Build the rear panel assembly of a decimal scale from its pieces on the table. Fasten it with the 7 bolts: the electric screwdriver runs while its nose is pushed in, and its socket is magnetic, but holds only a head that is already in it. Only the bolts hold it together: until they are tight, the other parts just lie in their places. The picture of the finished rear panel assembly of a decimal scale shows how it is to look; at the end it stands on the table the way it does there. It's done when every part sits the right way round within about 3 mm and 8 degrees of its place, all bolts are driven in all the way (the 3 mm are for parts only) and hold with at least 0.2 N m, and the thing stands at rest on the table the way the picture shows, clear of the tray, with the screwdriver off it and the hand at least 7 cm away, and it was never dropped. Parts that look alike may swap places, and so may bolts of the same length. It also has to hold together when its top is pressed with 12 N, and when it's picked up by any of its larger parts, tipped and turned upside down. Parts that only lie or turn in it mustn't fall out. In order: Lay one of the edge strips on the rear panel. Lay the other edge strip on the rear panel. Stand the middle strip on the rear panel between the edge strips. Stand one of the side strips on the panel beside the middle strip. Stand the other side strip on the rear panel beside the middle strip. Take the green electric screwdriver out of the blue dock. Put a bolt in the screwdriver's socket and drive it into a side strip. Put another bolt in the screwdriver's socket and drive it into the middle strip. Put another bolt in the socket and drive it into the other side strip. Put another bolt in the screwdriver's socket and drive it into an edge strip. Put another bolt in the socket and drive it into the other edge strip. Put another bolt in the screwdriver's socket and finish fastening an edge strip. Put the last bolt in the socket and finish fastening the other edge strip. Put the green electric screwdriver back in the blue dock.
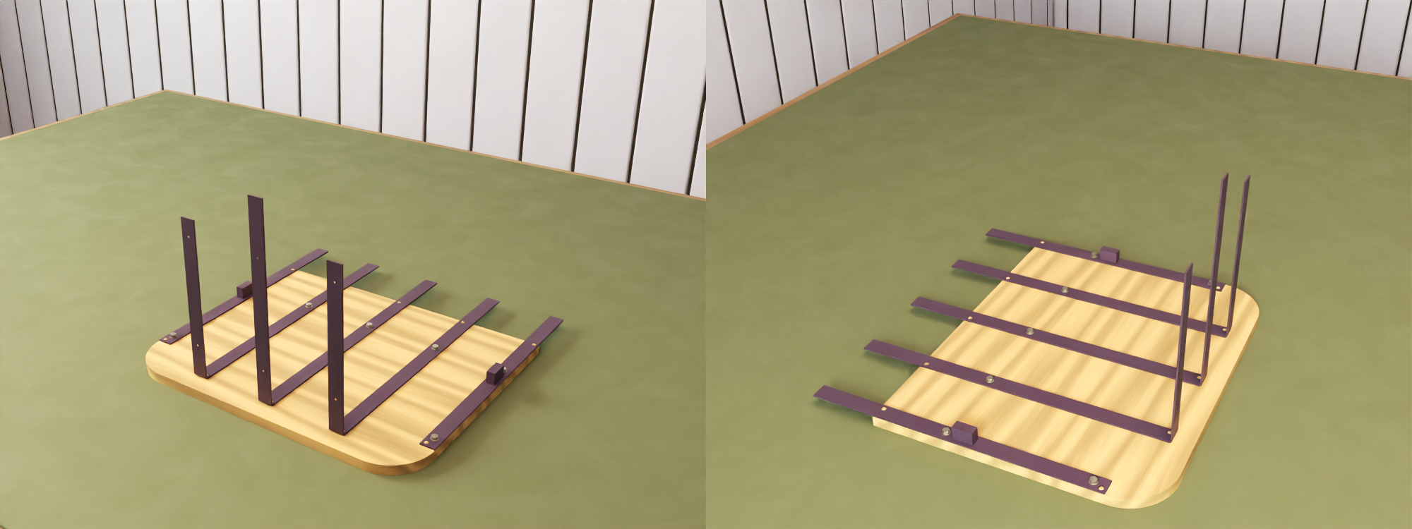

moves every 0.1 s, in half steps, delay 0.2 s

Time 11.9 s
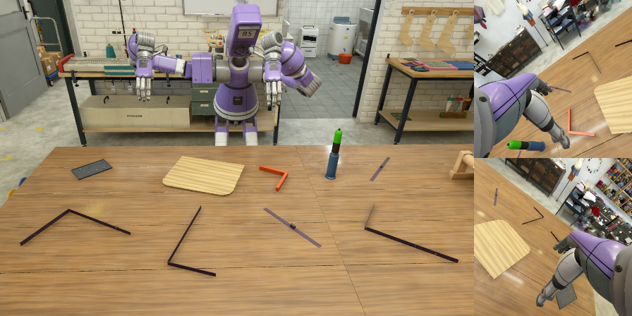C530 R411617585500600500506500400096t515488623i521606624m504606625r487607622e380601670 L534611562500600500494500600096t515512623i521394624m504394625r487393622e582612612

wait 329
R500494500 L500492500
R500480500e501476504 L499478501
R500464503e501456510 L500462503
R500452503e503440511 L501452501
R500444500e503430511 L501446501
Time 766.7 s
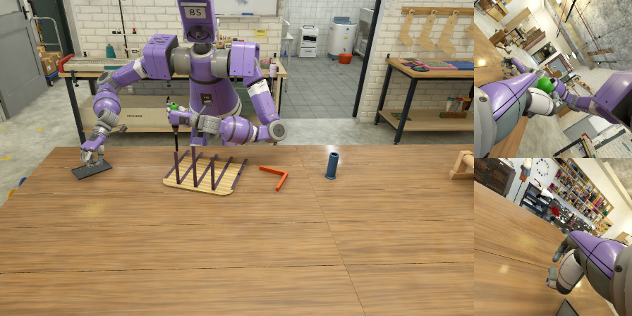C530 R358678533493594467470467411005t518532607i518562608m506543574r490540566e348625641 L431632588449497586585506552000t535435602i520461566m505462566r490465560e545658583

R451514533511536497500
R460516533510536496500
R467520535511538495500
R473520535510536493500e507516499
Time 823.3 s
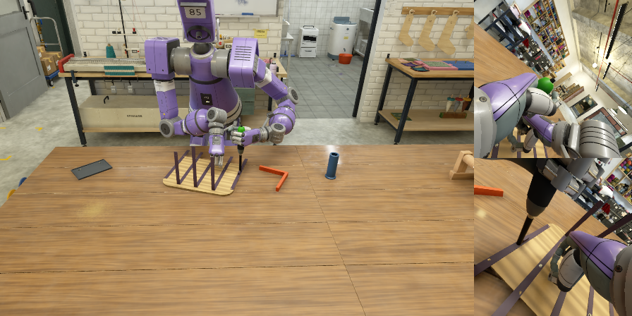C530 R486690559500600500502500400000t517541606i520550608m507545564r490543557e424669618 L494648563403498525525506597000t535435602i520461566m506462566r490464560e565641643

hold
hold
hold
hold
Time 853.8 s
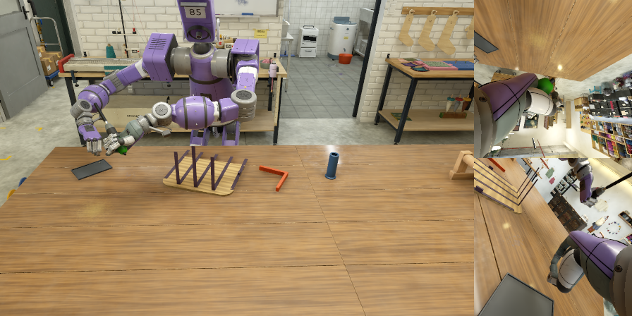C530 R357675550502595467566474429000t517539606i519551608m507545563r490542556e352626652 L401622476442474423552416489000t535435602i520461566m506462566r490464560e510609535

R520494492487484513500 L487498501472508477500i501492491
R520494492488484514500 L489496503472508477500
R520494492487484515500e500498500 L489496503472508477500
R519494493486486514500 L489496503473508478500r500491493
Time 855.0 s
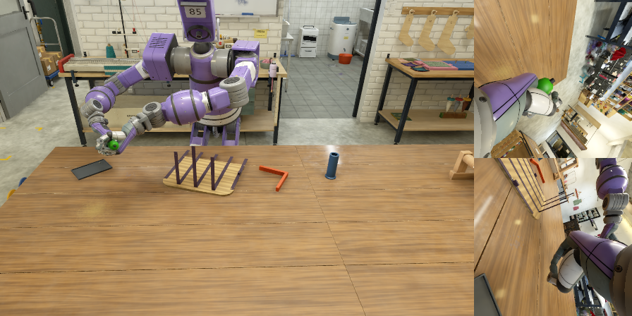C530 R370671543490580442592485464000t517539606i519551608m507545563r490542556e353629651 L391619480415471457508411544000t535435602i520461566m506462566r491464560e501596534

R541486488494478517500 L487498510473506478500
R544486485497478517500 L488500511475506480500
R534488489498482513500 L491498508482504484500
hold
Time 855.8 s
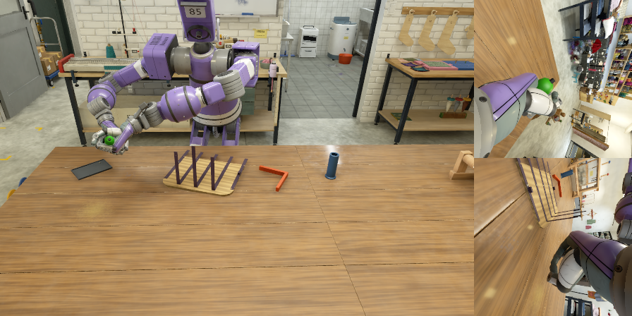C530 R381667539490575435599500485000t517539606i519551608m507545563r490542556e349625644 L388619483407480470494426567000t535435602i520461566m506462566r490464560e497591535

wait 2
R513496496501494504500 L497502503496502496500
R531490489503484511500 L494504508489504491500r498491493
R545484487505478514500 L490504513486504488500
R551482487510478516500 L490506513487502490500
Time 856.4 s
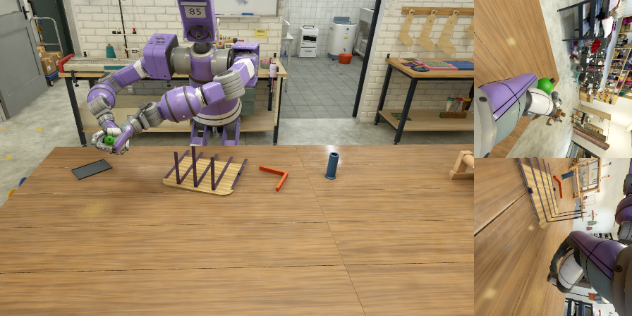C530 R383666539490575435599503488000t517539606i519551608m507545563r490542556e349625643 L387619484406480471494428569000t535435602i520461566m506462566r490464560e497591535

R548482487513480513500 L493506513492502491500
R541484488513482510500 L494508511m499492494
R533488491511486509500 L496506507497500497500r500491493
R521492493508490506500 L497506506
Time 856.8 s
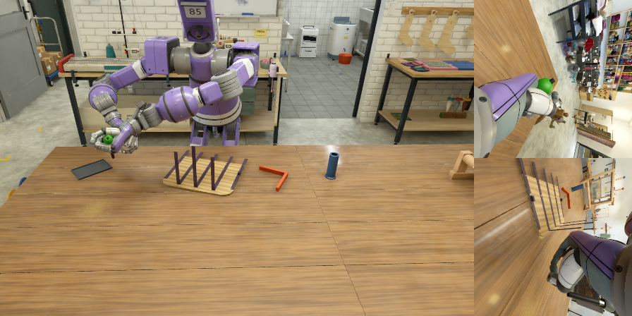C530 R393663536492579439599513504000t517539606i519551608m507545563r490542556e347625631 L385620486405484474491434575000t535435602i520461566m505462566r490465560e495590535

R513496496506494503500 L499502504
hold
hold
Lm500493493
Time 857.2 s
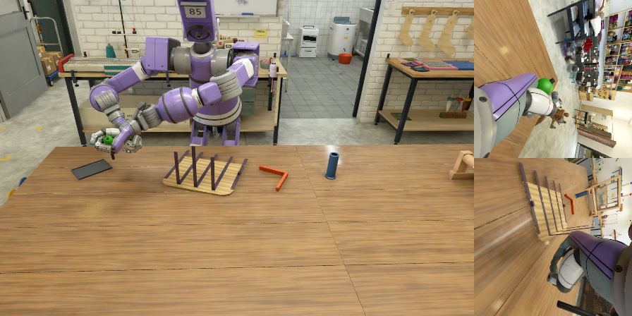C530 R398662535493582443598517511000t517539606i519551608m507545563r490542556e349628622 L385621487405484474490435575000t535435602i520461566m505462566r490464560e494591535

hold
hold
Lm501492494
hold
hold
hold
hold
hold
hold
Lm499493493r499491494
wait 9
Lm500492493
R500498500500498497500 Lr499491493
R497496500503494494500
R493494501504490490500
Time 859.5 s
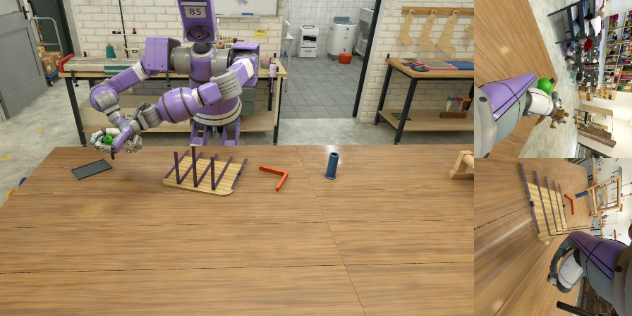C530 R397662535493582443598517511000t517539606i519551608m507545563r490542556e349628622 L385621487405484474490435575000t535435602i520461566m505462566r490464560e494591535

R490492501504486487500 Lm501492494
R487492501506482486500
R487490501507480485500
R486488500507480482500
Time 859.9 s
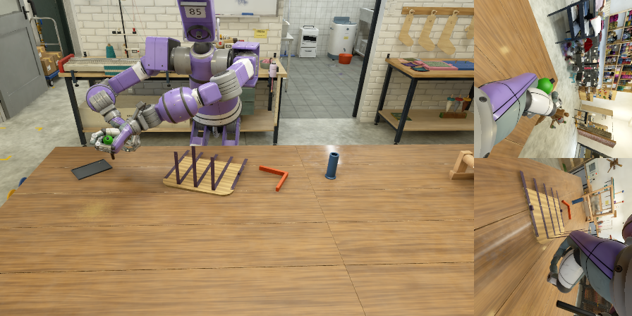C530 R396660535502583445598510518000t517539606i519551608m507545563r490542556e349628621 L385621487405484474490435575000t535435602i520461566m506462566r490464560e494591535

R486490500509480480500
R487490498509480483500
R487490498509480483500 Lm500493493
R487490498507480482500
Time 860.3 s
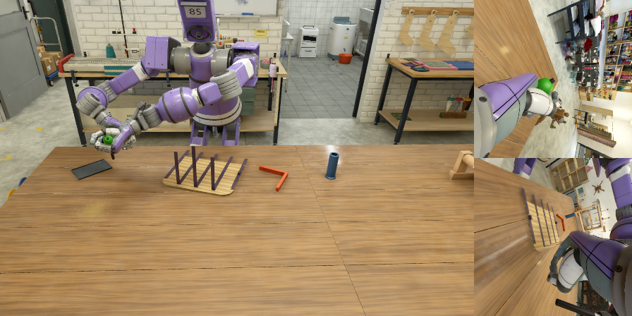C530 R394658535521585451594496533000t517539606i519551608m507545563r490542556e350629618 L385621487405484474490435575000t535435602i520461566m506462566r490464560e494591535

R487492501506482483500 Lm499493493
R489492500506484486500 Lr500491493
R490494498506486489500
R494496500506488492500
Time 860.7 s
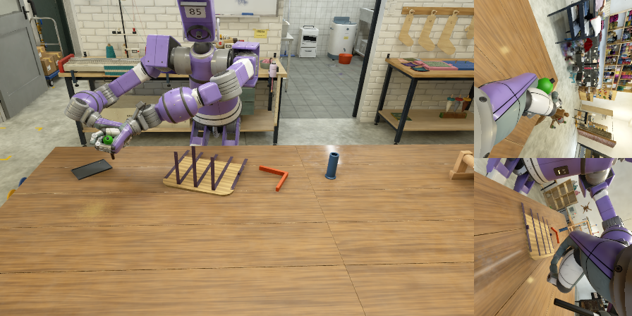C530 R392656535539583460587482546000t517539606i519551608m507545563r490542556e352631611 L385622487405484474490435575000t535435602i520461566m506462566r490464560e494591535

R496498501503492494500
hold
hold
hold
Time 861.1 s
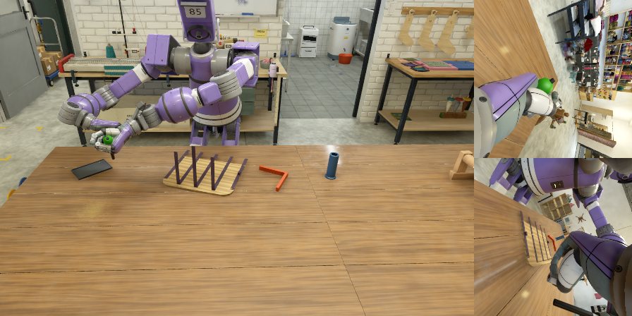C530 R391655535548581466581474552000t517539606i519551608m507545563r490542556e354631607 L385622487405484474490435575000t535435602i520461566m505462566r491464560e494591535

hold
Lr499491493
hold
Lm500492494
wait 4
Li500493490
hold
hold
Li501492491
hold
hold
hold
Lr499491494
hold
hold
hold
Rt501507496i502494496m500500501 Lm501493493
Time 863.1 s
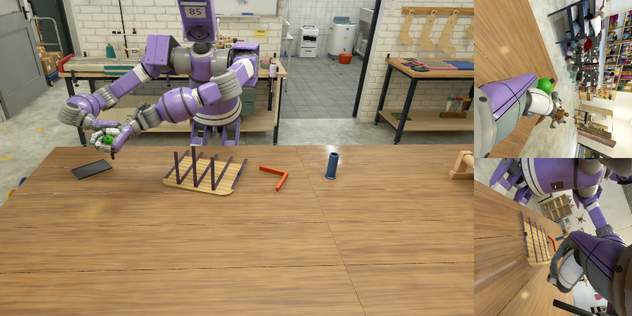C530 R391655536548581466581474552000t517539606i519551608m507545563r490542556e354631607 L385621487405484474490435575000t535435602i520461566m505462566r490464560e494591535

Rt501510494i502491494
hold
Rt502511494i500491494m500500499
hold
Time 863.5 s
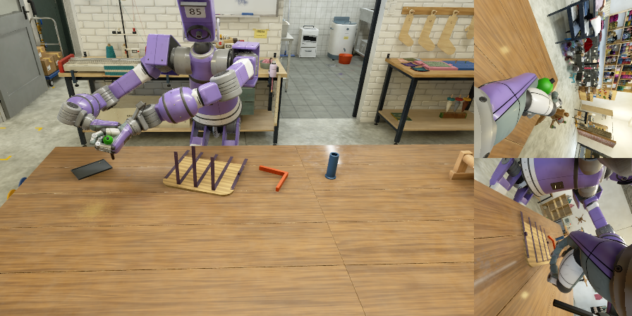C530 R391655536548581466581474552000t517539606i521551607m507545564r490542556e354631607 L385621487405484474490435575000t535435602i520461566m506462566r490464560e494591535

Ri502490493r500501499 Lm500492493
hold
hold
hold
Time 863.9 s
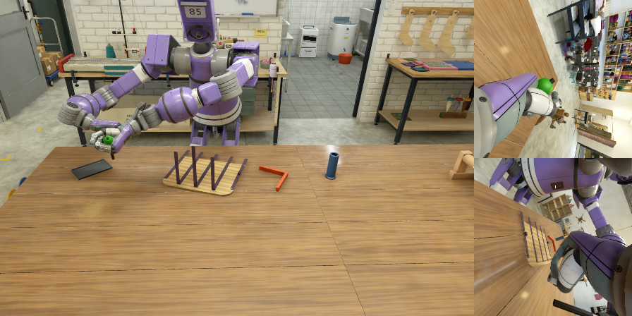C530 R391655536548581466581474552000t516539606i519551608m507545563r490543556e354631607 L385621487405484474490435575000t535435602i520461566m506462566r490464560e494591535

Lm499492494
R499502496499500499500 Lr499492493
R496508484494502494500
R493512476490502493500
R493514473487504493500
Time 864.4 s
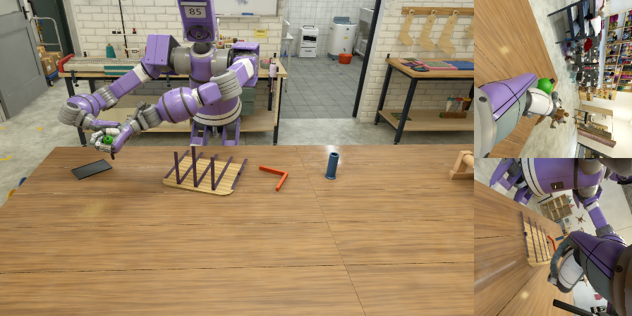C530 R391655535548581466581474552000t517539606i520551608m507545563r490543555e354631606 L385621487405484474490435575000t535435602i520461566m505462566r490464560e494591535

R495514472486504491500
R493516473486504491500 Li501492492
R493516470486504491500t503511494
R492514469486504491500
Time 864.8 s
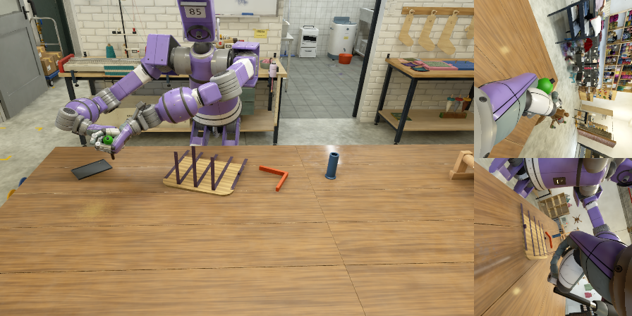C530 R390658529552575458581474553000t517539606i520551608m507545563r490543555e356634604 L385622487405484474490435575000t535435602i520461566m505462566r490465560e494591535

R495510472489502491500
R498506477493502496500
R500500486496502499500 Lm501493493r499491493
R502496493
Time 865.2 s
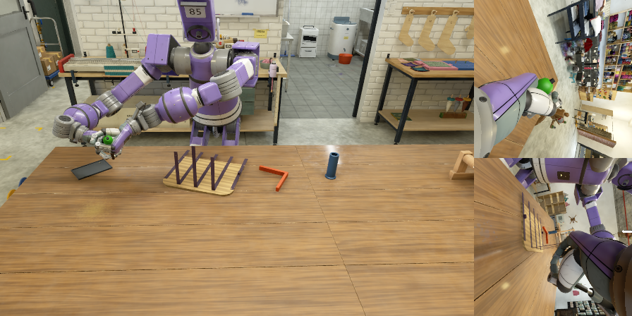C530 R388661523556567451580473554000t517539606i520551608m507545563r490543555e360636600 L385621487405484474490435575000t535435602i520461566m505462566r490465560e494591535

R501496496
hold
R501498496
hold
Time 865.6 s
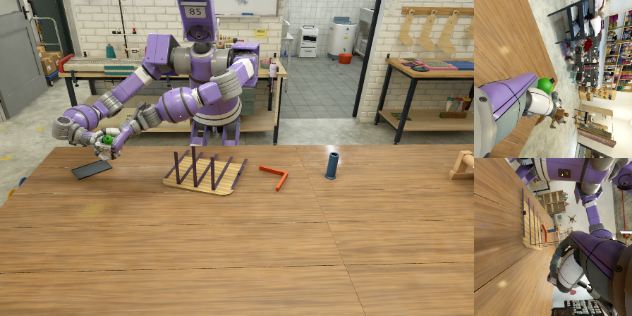C530 R389660521556565449580473554000t518539606i520551608m507545563r490543555e360636599 L385621487405484474490435575000t535435602i520461566m506462566r490464560e494591535

R503498497
R503500497 Lm499492493r500491493
hold
R501500499
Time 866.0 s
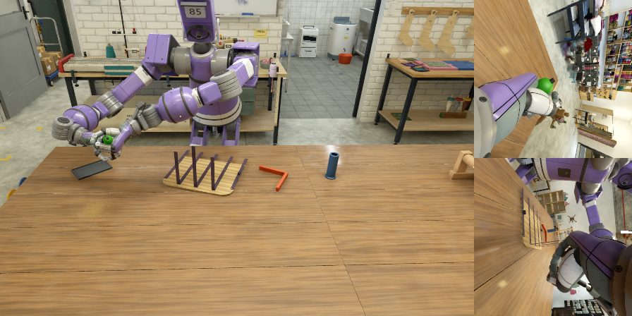C530 R389660520556565449580473554000t518539606i520551608m507545563r490543555e361636598 L385621487405485475490435575000t535435602i520461566m506462566r490465560e494590535

R501500499
R503502497
hold
hold
L500500500503500500500
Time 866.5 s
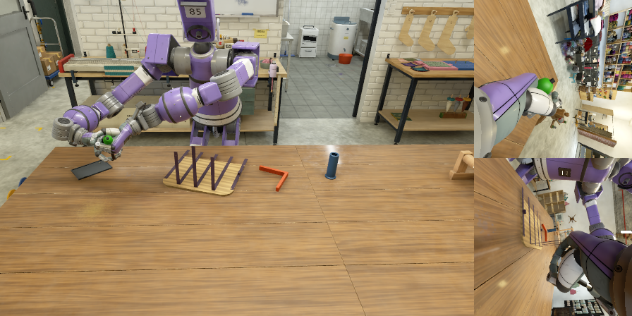C530 R389661520556565449580473554000t519539606i520551608m507545563r490543555e361636598 L385621487404485475490435575000t535435602i520461566m505462566r491464560e494590535

Li501492491r499491494
hold
L500500503
Lm500492494
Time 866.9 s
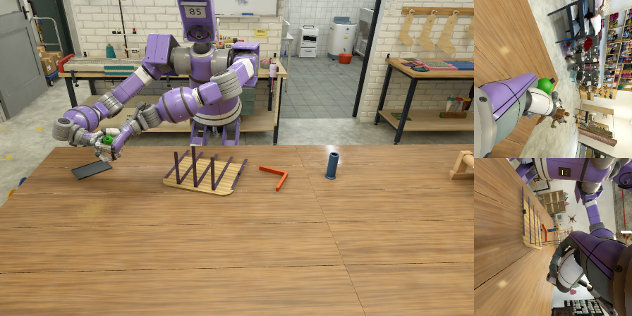C530 R389661520556565449580473554000t519539606i520551608m507545563r490543555e361636598 L385622487404485475491435575000t535435602i520461566m505462566r491464560e494590535

hold
R501500499
hold
R503502497 Lr499492493
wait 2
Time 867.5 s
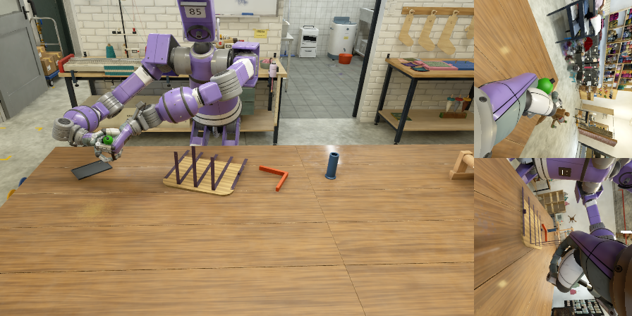C530 R389661520556565449580473554000t519539606i520551608m507545563r490543555e361636598 L385622487404485475491435575000t535435602i520461566m505462566r490464560e494590535

Lm501493493
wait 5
Lm500493493
hold
R501498501501500501500t501511493
R500496500506498503500 Lm499492493
R500496500510496507500
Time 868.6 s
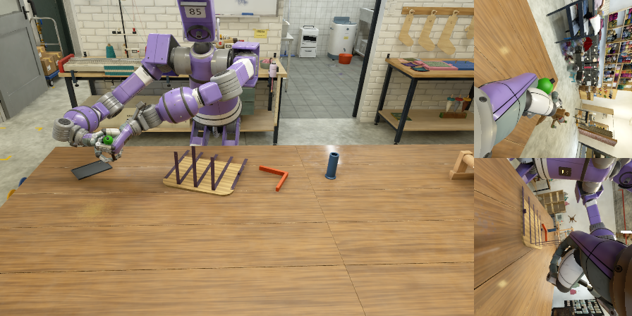C530 R390661519556565449580473554000t519539606i520551608m507545563r490543555e361636598 L385622487404485475491435576000t535435602i520461566m506462566r490464560e494590535

R499496499515496513500
R499496499520494514500 Lm500492494
R499494499521494516500
R501496499518496516500
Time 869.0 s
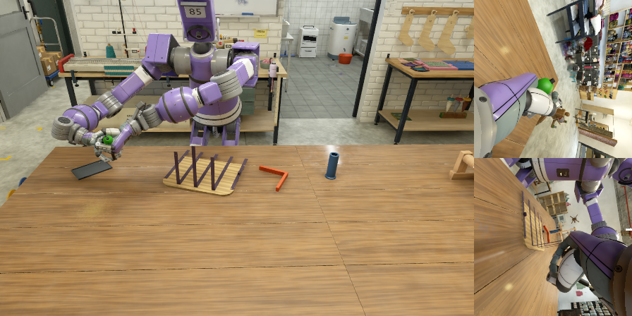C530 R389661520553572455580474553000t519539606i520551608m507545563r490543555e361634595 L385622487404485475491435575000t535435602i520461566m505462566r490464560e494590535

R501496499508502511500
R501498501500510511500
R501498501494516514500e478500532
R501498501494518517500
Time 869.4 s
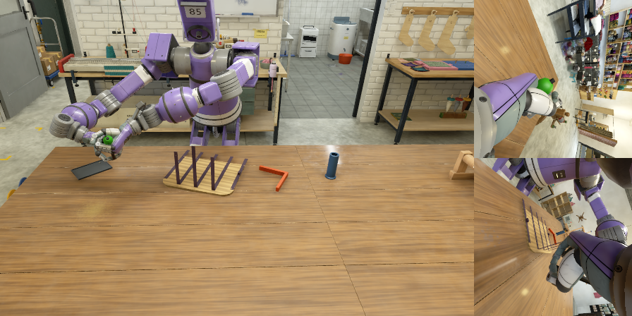C530 R389661520546581465582476552000t519539606i520551608m507545563r490543555e361631591 L385622487404485475491435575000t535435602i520461566m505462566r490464560e494590535

R501498501493520518500
R501500501491522520500 L500498500
R501502501491524522500
R501500501491524522500i501490494
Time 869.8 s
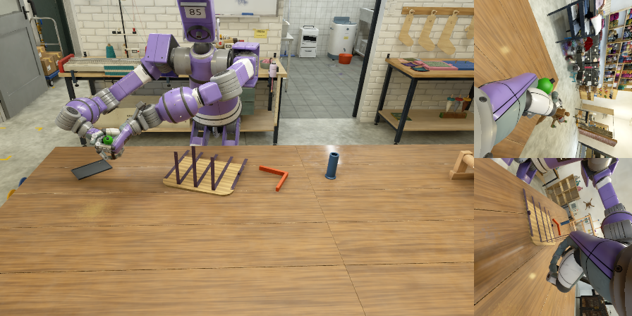C530 R389661520531584456590488542000t519539606i520551608m507545563r490543555e357631599 L385622487404485475491435575000t535435602i520461566m505462566r490464560e494591535

R501500501491524522500
R501500501490524521500
R503502500491524520500
R503502500491524522500
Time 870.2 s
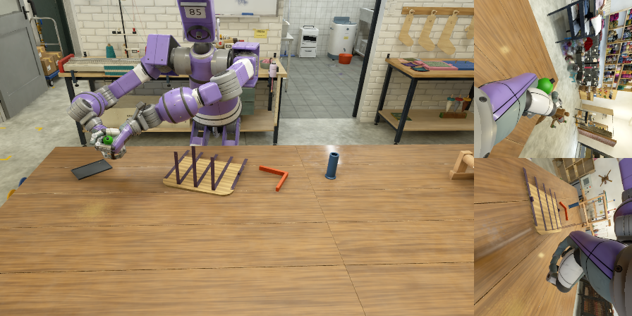C530 R388661520508584446597507525000t519539606i520551608m507545563r490543555e353631607 L385622487404485475491435575000t535435602i520461566m505462566r490464560e494591535

R503502500491522522500 Lm500493493
R504502501490522521500
R503502500490524521500
R503502500493524521500t501511493
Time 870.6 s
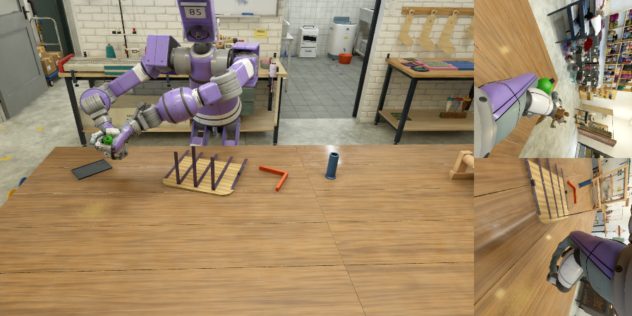C530 R388661519485580441597524507000t518539606i520551608m507545563r490543555e351629611 L385622487404485475491435575000t535435602i520461566m505462566r490464560e494591535

R503502500493524521500
R503500500491522520500
R503500500491518517500
R501500499493512513500i501490493
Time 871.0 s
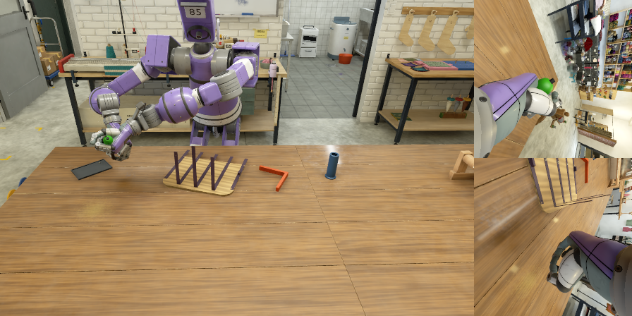C530 R387661519462572441592538488000t518539606i520551608m507545563r490543555e352630611 L385622487404485475491435575000t535435602i520461566m505462566r490464560e494591535

R500500500498506507500
hold
hold
Lr500491493
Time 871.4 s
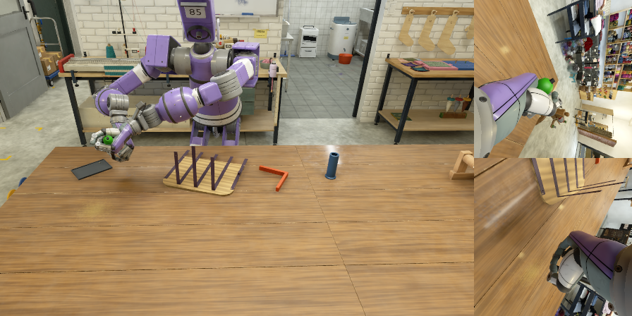C530 R387661519450565443586546477000t518539606i520551608m507545563r490543555e353632610 L385622487404485475491435575000t535435602i520461566m505462566r490465560e494591535

hold
Lm500492494
Ri502491494
Rt501508495i501493496
Rt501507496i501494497
Rt501506496i501496497
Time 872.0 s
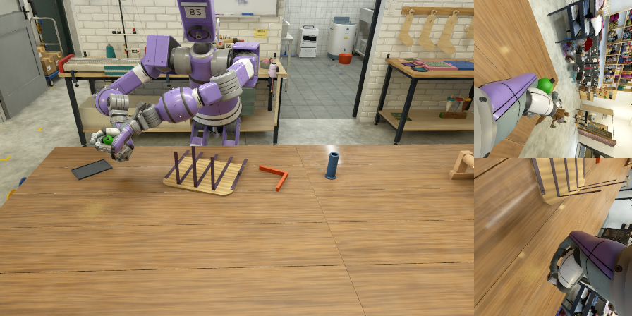C530 R387661519450565443586546478000t518539606i519551608m507545563r490543555e353632610 L385622487404485475491435575000t535435602i520461566m505462566r491464560e494591535

Rt501505497
R500500500t501504497i501497498
R499502501t501504498r500499501
R500504503m500500501
R499506504t500503498m500500502r500499502 Lr499492493
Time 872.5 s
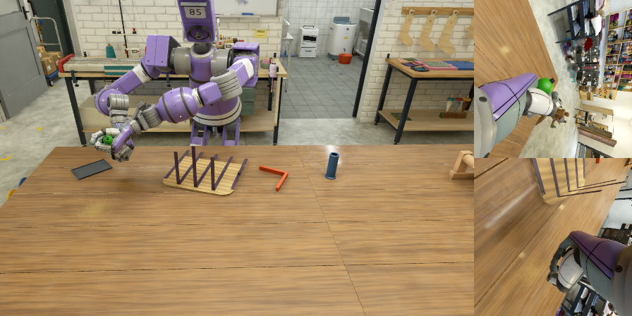C530 R387661519450565443586546477000t518539606i520551608m507545563r490543555e353632610 L385622487404485475491435575000t535435602i520461566m505462566r491464560e494591535

R497510508
R496514513i500498499m500500502r500500502
R497510511t500502499i500497498
R497506506r500500501
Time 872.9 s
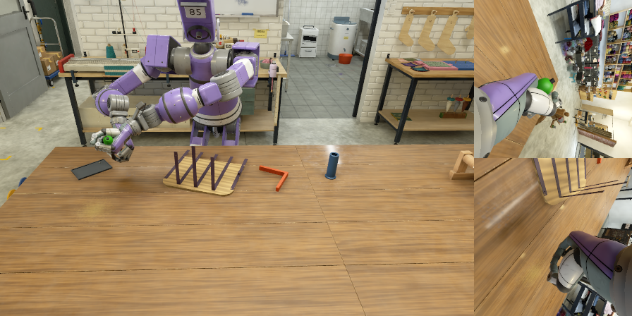C530 R387662521450565443586546478000t518539606i520550607m507545565r490542558e353632611 L385622487405485475491435575000t535435602i520461566m505462566r490465560e494591535

Ri500498499
Rm500500501
hold
Rr500499501 Lm500493493
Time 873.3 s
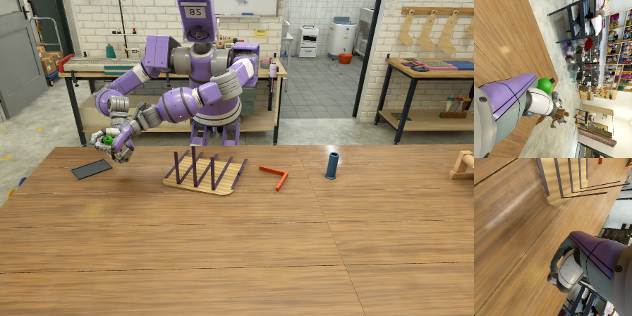C530 R386663522450565443586546477000t517539606i519550608m507544566r490542559e352632613 L385622487404485475491434575000t535435602i520461566m505462566r490465560e494591535

hold
hold
Lr499491493
hold
hold
hold
hold
hold
Lr499491494
hold
Lm500492494
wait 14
Lm500493493
hold
Lr499491493
hold
hold
hold
Li500492492
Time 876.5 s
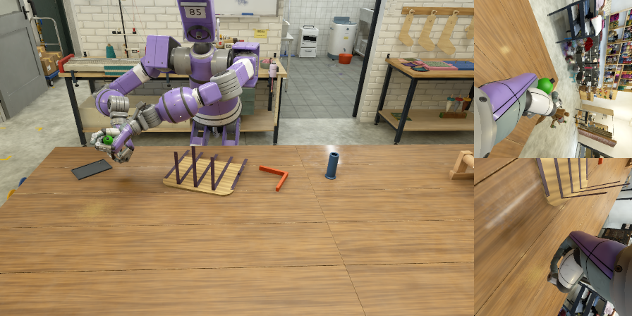C530 R386663522450565443586546478000t517539606i519550608m507544566r490541560e352632613 L385622487404485475491434575000t535435602i520461566m506462566r490464560e494591535

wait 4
R501498501t501503499 L500498500
R510498519500502497500t501504499i501497498r500501499 L510486493499502499500i501492491
R519498537502506493500i501496498m500500499r500501498 L526470486496506499500r500491493
R528504540504512487500t501504498m500500498 L548464495487512498500
R529514530506518480500r500501498 L565468518480518497500
R528524515509522475500m500500498 L572478537477522497500
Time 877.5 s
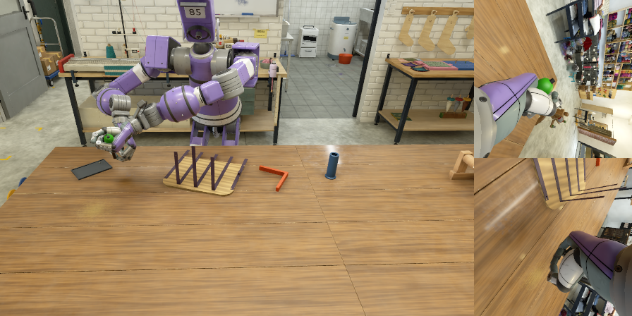C530 R388663526451567444587544476000t518540606i520550608m507545566r490542559e352631616 L387619486404485477492436576000t535435602i520461566m506462566r490464560e497589535

R524530505510524473500 L568486551477524497500
R520532498510526473500 L560494565476526495500
R518530496510526473500 L550496572476526495500i501492491
R517528495513526473500 L538500583477524497500m499492494
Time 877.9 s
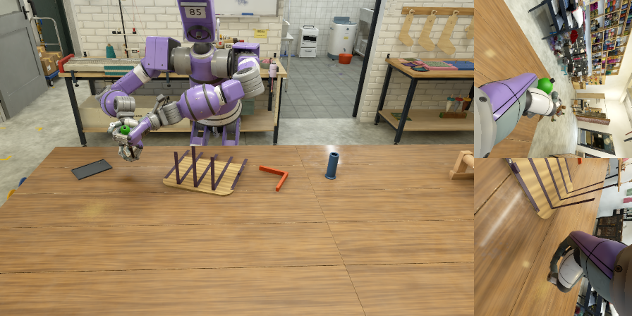C530 R394668530455578456588531465000t518540606i520550608m507545564r490543557e354636617 L401614493401484493502449586000t535435602i520461566m506462566r491464560e516588533

R516526493513524473500 L528504592477524497500
R513522493512524475500 L521510599477524497500
R511518497510526476500 L517514595479522498500
R513512502512528478500 L514520587479520498500r499491493
